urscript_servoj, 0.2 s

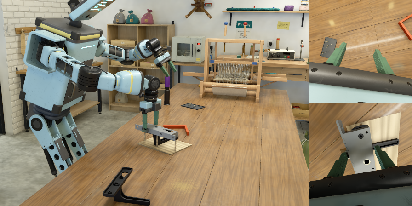R joints 90 32 -85 80 -103 83 -105, 549 -200 110, -1 1 -100, 47 88 0, 67. L joints 67 60 -37 115 -126 85 10, 540 350 282, 57 0 -82, -41 -86 -29, 67. Torso joints 470. Base. Camera 960 -1817 637, -23 94 -24, 97 24 1
servoj([1.5770, 0.5669, -1.4771, 1.3926, -1.8053, 1.4552, -1.8290]) # right
rq_move(100) # right
servoj([1.1649, 1.0414, -0.6537, 2.0123, -2.1936, 1.4831, 0.1796]) # left
rq_move(100) # left
set_torso([0.470])
set_base([0.000, 0.000, 0.0000])

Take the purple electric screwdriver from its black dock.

servoj([1.5965, 0.5732, -1.4688, 1.4136, -1.7928, 1.4796, -1.8177]) # right
